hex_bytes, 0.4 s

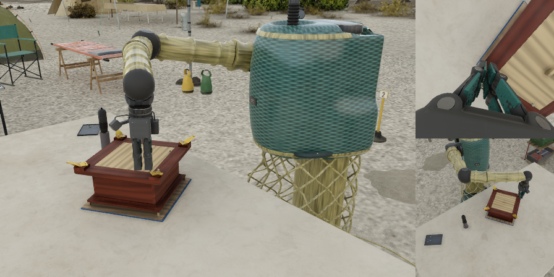R -192 476 1001, -2 100 -1, -7 1 100, 6. Base. Camera 661, 0 37 93, 100 1 0

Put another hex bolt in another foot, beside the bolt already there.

7CA8018317D381981BFFB800800800
